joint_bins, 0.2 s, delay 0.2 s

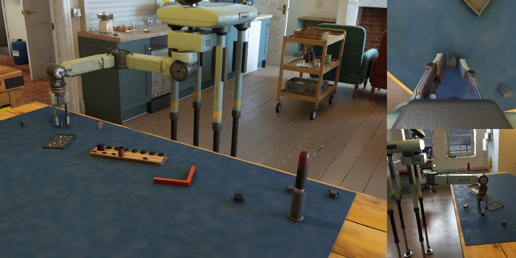R joints 84 93 -93 77 -86 88 110, 650 -434 35, 0 0 -100, 89 -46 0, 34. Torso joints 619. Base. Camera 1797 1035 707, -79 -49 -37, -53 85 2

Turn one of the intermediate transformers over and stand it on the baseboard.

128 128 128 128 128 127 128 73 128 128 128 128
